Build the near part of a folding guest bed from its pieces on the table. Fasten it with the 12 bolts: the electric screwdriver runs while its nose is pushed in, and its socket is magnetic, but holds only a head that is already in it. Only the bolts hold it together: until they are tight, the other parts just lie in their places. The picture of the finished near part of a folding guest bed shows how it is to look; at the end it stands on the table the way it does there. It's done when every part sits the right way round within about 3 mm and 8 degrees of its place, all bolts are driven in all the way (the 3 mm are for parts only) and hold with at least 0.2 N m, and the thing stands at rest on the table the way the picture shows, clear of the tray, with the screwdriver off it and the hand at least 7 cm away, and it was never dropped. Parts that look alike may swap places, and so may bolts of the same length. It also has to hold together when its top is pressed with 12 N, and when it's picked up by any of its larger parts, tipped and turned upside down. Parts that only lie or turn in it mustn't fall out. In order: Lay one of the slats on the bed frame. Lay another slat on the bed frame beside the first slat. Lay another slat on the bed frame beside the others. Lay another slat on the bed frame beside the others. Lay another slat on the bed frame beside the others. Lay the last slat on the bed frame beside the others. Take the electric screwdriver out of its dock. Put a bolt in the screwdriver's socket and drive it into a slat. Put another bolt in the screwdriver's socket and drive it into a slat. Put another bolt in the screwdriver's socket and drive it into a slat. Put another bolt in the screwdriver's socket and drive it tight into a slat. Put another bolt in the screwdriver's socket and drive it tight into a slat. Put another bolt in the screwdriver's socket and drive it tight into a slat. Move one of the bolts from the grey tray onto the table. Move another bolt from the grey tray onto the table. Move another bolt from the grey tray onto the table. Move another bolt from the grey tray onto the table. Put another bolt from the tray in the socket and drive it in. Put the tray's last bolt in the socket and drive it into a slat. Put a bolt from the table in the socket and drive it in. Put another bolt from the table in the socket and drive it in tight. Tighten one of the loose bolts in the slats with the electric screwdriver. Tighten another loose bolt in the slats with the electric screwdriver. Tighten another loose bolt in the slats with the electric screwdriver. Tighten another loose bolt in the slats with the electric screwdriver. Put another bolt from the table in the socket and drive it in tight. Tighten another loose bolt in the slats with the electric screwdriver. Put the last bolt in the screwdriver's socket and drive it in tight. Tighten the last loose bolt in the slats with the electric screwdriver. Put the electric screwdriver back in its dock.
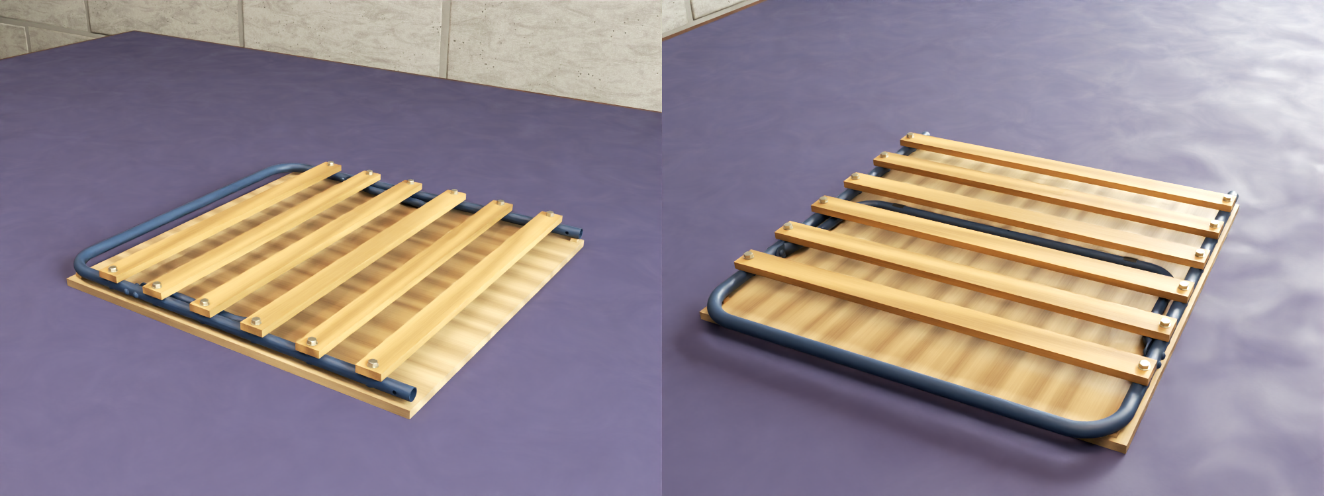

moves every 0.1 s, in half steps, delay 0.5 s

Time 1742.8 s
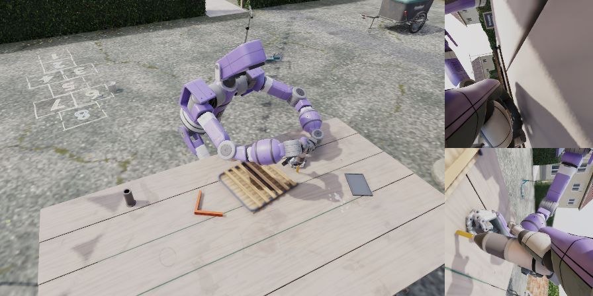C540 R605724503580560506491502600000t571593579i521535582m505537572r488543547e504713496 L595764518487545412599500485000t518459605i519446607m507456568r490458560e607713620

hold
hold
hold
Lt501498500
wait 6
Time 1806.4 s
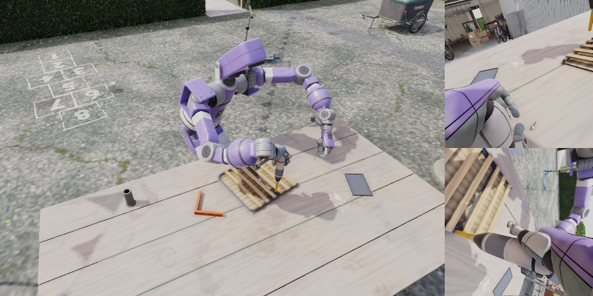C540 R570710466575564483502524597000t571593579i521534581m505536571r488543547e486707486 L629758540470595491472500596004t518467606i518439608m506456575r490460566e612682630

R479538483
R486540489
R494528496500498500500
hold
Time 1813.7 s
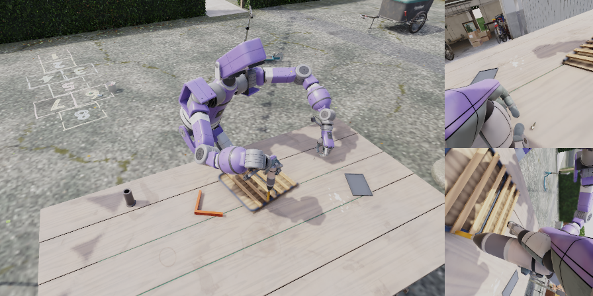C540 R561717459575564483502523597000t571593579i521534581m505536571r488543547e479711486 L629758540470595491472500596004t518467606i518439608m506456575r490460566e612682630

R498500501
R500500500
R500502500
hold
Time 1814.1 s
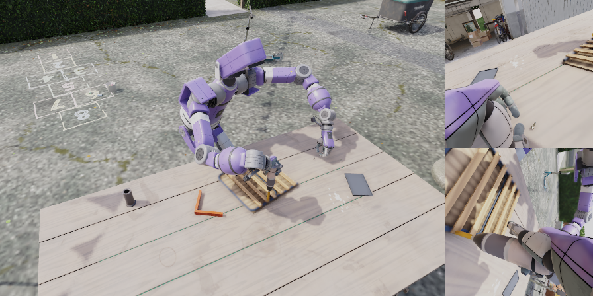C540 R561718459575564483502523597000t571593579i521534581m505536571r488543547e479711486 L629758540470595491472500596004t518467606i518439608m506456575r490460566e612681630

R498498501
hold
hold
hold
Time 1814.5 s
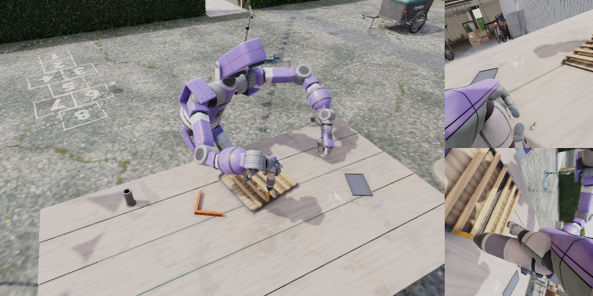C540 R561718459575564483502523597000t571593579i521534581m505536571r488543547e479711486 L629758540470595491472500596004t518467606i518439608m506456575r490460566e612681630

hold
hold
hold
hold
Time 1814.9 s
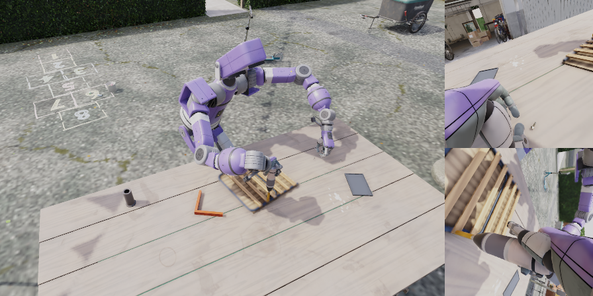C540 R561719459575564483502523597000t571593579i521534581m505536571r488543547e478711486 L629758540470595491472500596004t518467606i518439608m506456575r490460566e612682630

R501500502
R501502502
R501504502
R500506500
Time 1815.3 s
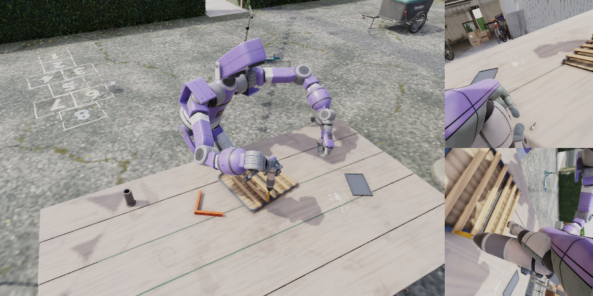C540 R561719459575564483502523597000t571593579i521534581m505536571r488543547e478711486 L629758540470595491472500596004t518467606i518439608m506456575r490460566e612681630

R502508499
R502508499
hold
R500506500
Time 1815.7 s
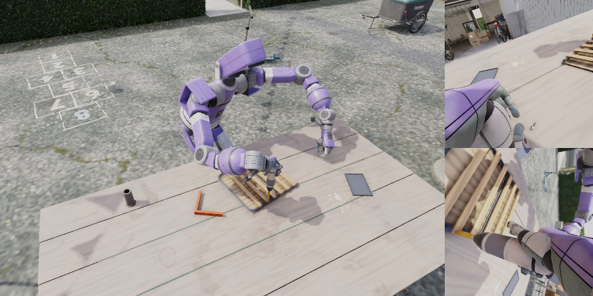C540 R561719459575564483502523597000t571593579i521534581m505536571r488543547e479711486 L629758540470595491472500596004t518467606i518439608m506456575r490460566e612681630

hold
hold
R500506500
hold
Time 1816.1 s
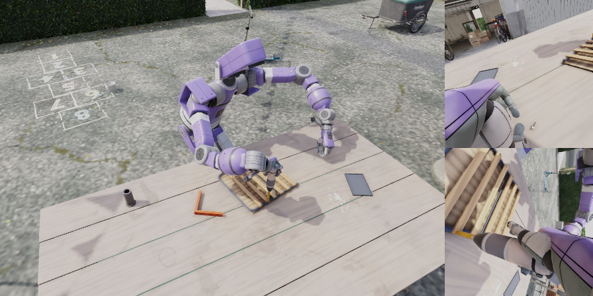C540 R561719459575564483502523597000t571593579i521534581m505536571r488543547e479711486 L629758540470595491472500596004t518467606i518439608m506456575r490460566e612682630

hold
R500506500
hold
hold
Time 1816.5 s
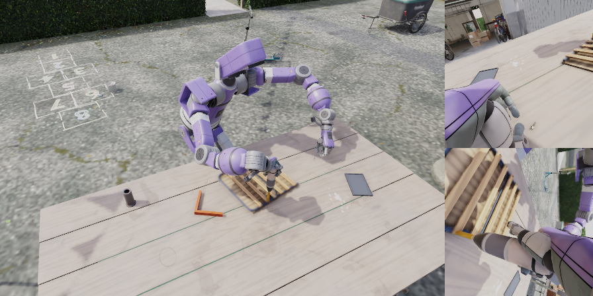C540 R561719459575564483502523597000t571593579i521534581m505536571r488543547e479711486 L629758540470595491472500596004t518467606i518439608m506456575r490460566e612682630

R500506500
hold
hold
R502506499
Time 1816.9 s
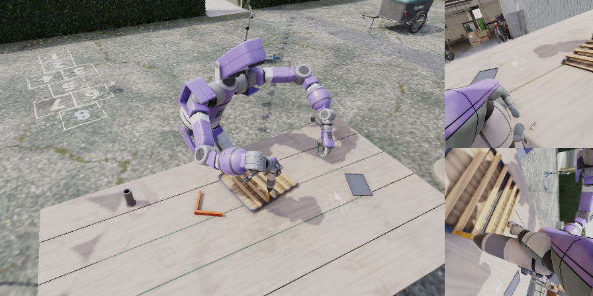C540 R561719459575564483502523597000t571593579i521534581m505536571r488543547e479711486 L629758540470595491472500596004t518467606i518439608m506456575r490460566e612682630

hold
hold
R500506500
hold
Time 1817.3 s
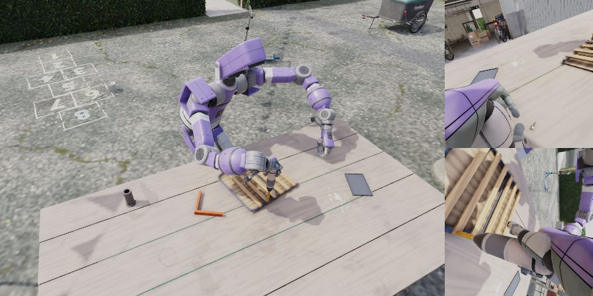C540 R561720459575564483501523597000t571593579i521534581m505536571r488543547e479712486 L629758540470595491472500596004t518467606i518439608m506456575r490460566e612682630

hold
hold
hold
hold
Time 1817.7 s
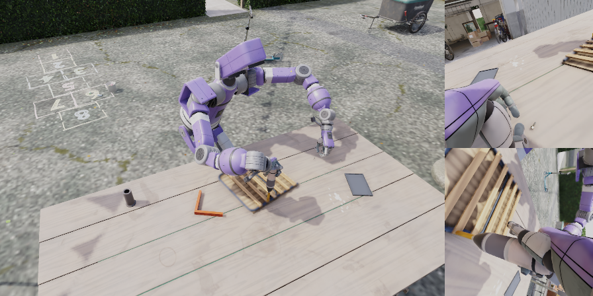C540 R561720459575565483501523597000t571593579i521534581m505536571r488543547e479711486 L629758540470595491472500596004t518467606i518439608m506456575r490460566e612682630

hold
Ri500498493
R500506500
hold
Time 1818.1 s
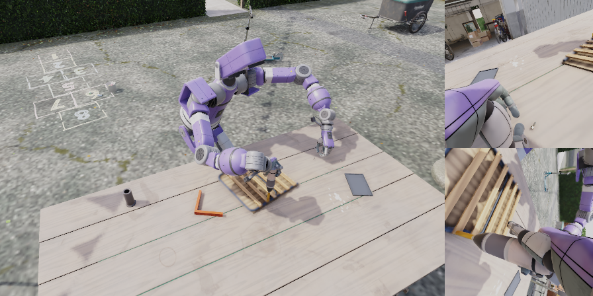C540 R561720459575564483501523597000t571593579i521534581m505536571r488543547e479711486 L629758540470595491472500596004t518467606i518439608m506456575r490460566e612682630

R500506500
hold
hold
hold
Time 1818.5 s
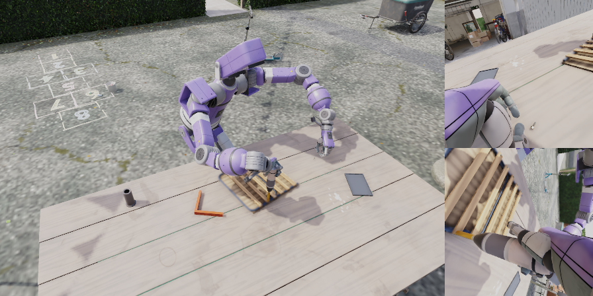C540 R561720459575564484501523597000t571593579i521534581m505536571r488543547e479711486 L629758540470595491472500596004t518467606i518439608m506456575r490460566e612682630

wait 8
R500500500
R498496505496500497500
R495496518487500495500
R491498533479500492500
R487500546472500491500
R486502553464500490500
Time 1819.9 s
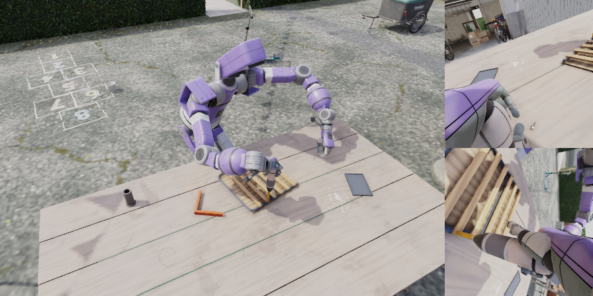C540 R561720459575565483501523597000t571593579i521534581m505536571r488543547e479711486 L629758540470595491472500596004t518467606i518439608m506456575r490460566e612682630

R485506556464498490500
R486508549467498491500
R488504539474498492500
R493496523485498496500
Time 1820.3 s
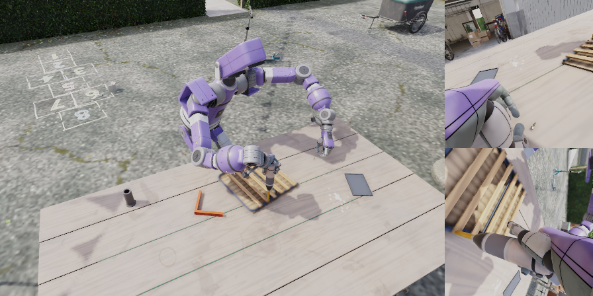C540 R560719465577558474503537593000t571592579i521534581m505536571r488543547e472717487 L629758540470595491472500596004t518467606i518439608m506456575r490460566e612682630

R499480503500500500500
R506468480515500504500
R512456456531500510500
R516454441540500514500
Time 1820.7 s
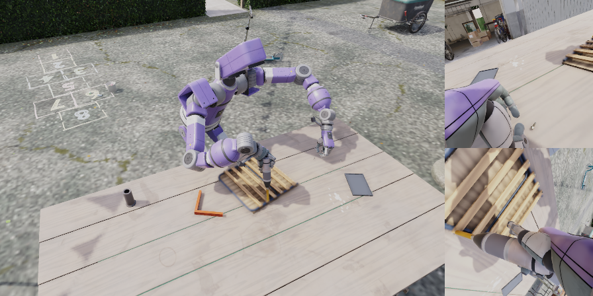C540 R557720474581545462506558581000t571593579i521534581m505536571r488543547e462723490 L629758540470595491472500596004t518467606i518439608m506456575r490460566e612682630

R518460436542500513500
R516476446536500511500
R511486462526500508500
R506492480516500506500
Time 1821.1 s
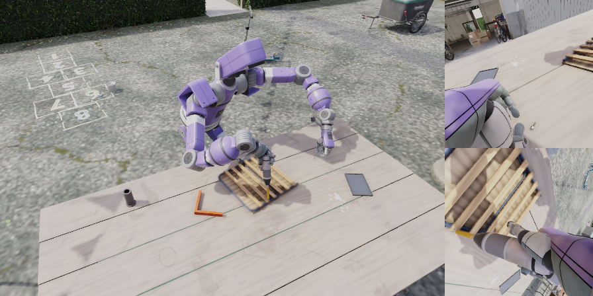C540 R558715471580550466505550586000t571593579i521534581m505536571r488543547e467719488 L629758540470595491472500596004t518467606i518439608m506456575r490460566e612681630

R501496493
hold
R500498500498502501500
hold
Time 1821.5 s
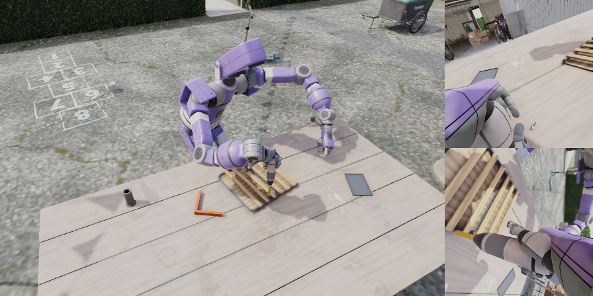C540 R561709460576562483501526597000t571592579i521534581m505536571r488543547e479707485 L629758540471595491472500596004t518467606i518439608m506456575r490460566e612681630

hold
R498500501
hold
R498498501
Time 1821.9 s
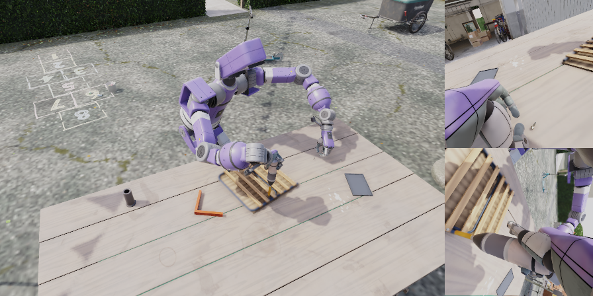C540 R561709459576563484501523597000t571592579i521534581m505536571r488543547e481706484 L629758540470595491472500596004t518467606i518439608m506456575r490460566e612681630

hold
hold
hold
hold
hold
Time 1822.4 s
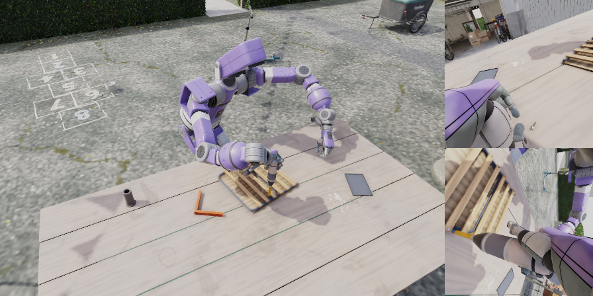C540 R561709459576563483502523597000t571592579i521534581m505536571r488543547e480707484 L629758540470595491472500596004t518467606i518439608m506456575r490460566e612682630

R495486498
R490472494
R481468487501502502500
R473478480
R469504477501502502500
R472528478500502500500
R479542483
R487538491
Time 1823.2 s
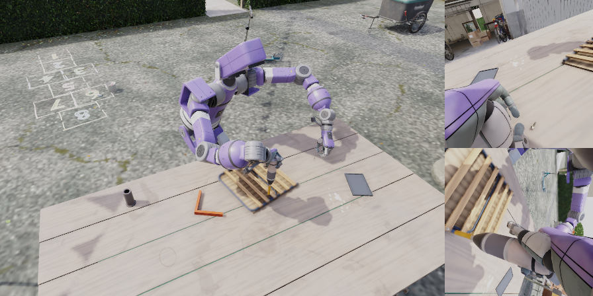C540 R559705458575563483502523597000t571592579i521534581m505536571r488543547e480704484 L629758540470595491472500596004t518467606i518439608m506456575r490460566e612681630

R495526498501502502500
hold
R498500501
hold
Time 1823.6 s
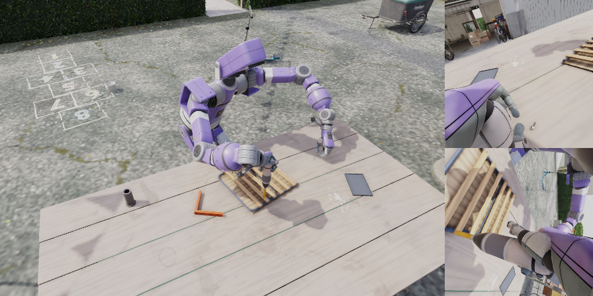C540 R554710453576563482503523597000t571592579i521534581m505536571r488543547e476706483 L629758540470595491472500596004t518467606i518439608m506456575r490460566e612682630

hold
hold
hold
hold
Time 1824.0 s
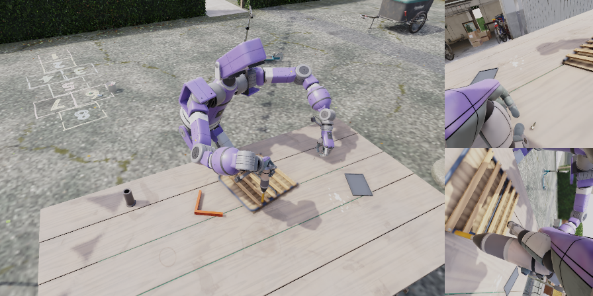C540 R553713453575563482504523597000t571592579i521534581m505536571r488543547e475708484 L629758540470595491472500596004t518467606i518439608m506456575r490460566e612682630

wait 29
R497500499
R496504497
R495508498
R495510498
R495508498
R495506498
R496504500
hold
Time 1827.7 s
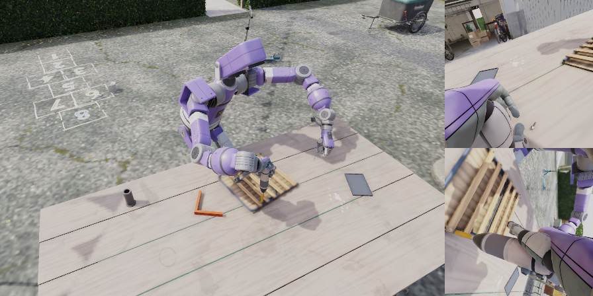C540 R552714452575563482504523597000t571592579i521534581m505536571r488543547e474708484 L629758540470595491472500596004t518467606i518439608m506456575r490460566e612682630

hold
hold
hold
hold
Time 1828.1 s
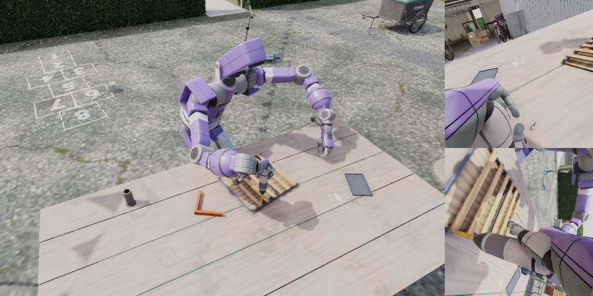C540 R552716452575563482504523597000t571592579i521534581m505536571r488543547e473709484 L629758540470595491472500596004t518467606i518439608m506456575r490460566e612682630

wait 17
R500500500
hold
R498502501
R498502501
R497502499
hold
R500500500
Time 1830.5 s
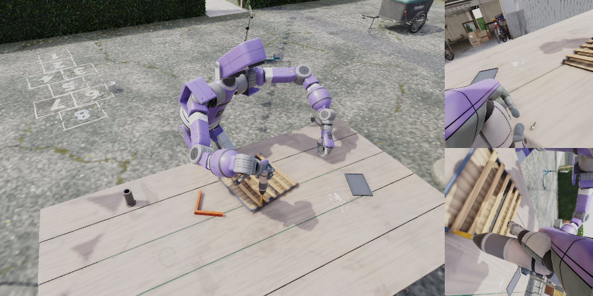C540 R552717452575563482504523597000t571592579i521534581m505536571r488543547e473710484 L629758540470595491472500596004t518467606i518439608m506456575r490460566e612682630

R501500502
R501502502
hold
R498500501
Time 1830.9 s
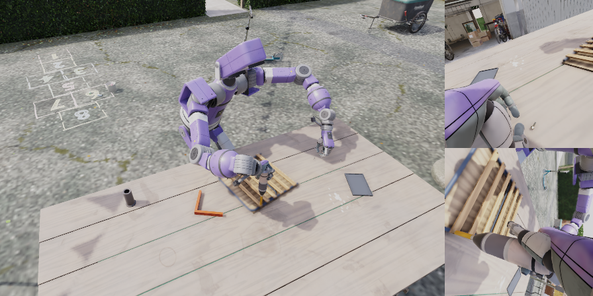C540 R551717452575563482504523597000t571592579i521534581m505536571r488543547e473710484 L629758540470595491472500596004t518467606i518439608m506456575r490460566e612682630

R498500501
hold
hold
hold
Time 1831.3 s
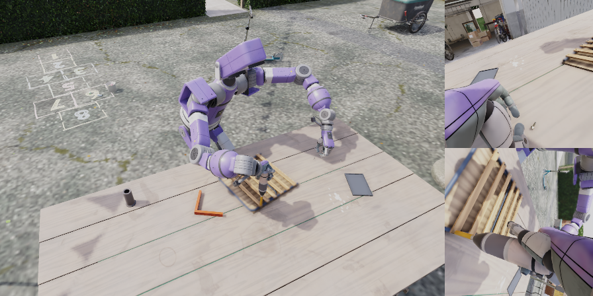C540 R552718452575563482504523597000t571592579i521534581m505536571r488543547e473710485 L629758540470595491472500596004t518467606i518439608m506456575r490460566e612682630

hold
hold
hold
hold
